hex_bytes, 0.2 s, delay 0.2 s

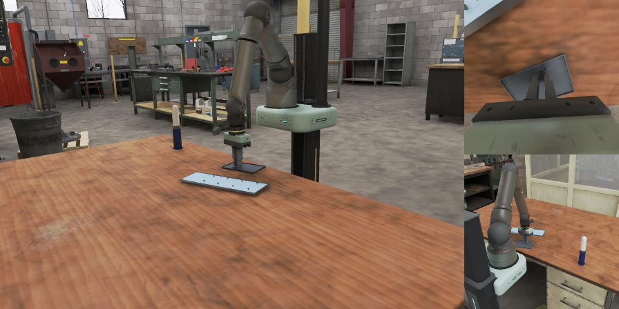R 8 428 1454, 1 100 1, -62 0 79, 11. Base. Camera 1209, -1 26 97, 100 3 0

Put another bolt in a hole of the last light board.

7F6800818800800800E63800800800
